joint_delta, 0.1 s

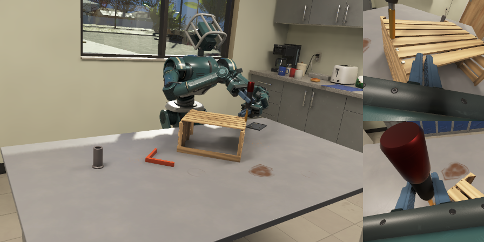R joints 72 33 -53 90 -141 65 34, 682 -155 270, 85 19 -49, 23 -97 2, 29. L joints 67 17 -72 69 -50 32 -67, 591 -109 167, 22 -95 -20, -97 -22 -1, 6. Torso joints 301. Base. Camera 1801 -1319 589, -79 54 -28, 54 84 8

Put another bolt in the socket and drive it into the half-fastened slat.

R499498497495502502498471 L500499497496499502501502 B500500500
